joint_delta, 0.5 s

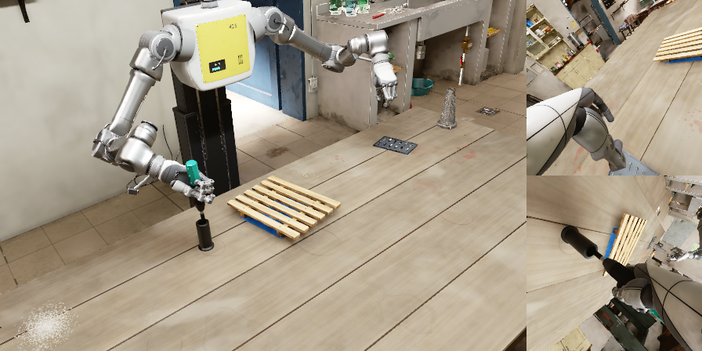R joints 5 43 13 110 82 -66 -136, 633 -433 196, 96 9 -28, -20 89 -41, 0, tips 25 81 121, 25 89 108, 6 54 85, -13 50 80. L joints 8 55 1 126 59 -80 8, 539 402 203, 0 0 -100, -91 42 0, 22, tips 15 -24 122, 17 -78 124, 7 -47 80, -11 -43 71. Torso joints 752. Base. Camera 1603 -912 876, -71 50 -50, 61 79 -7

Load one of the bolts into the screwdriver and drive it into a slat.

R527547522541520472581500t503515488i500491499m500499495r500499496 L500500500500500500500501t500499500i500500500m500500500r500500500 B500500500
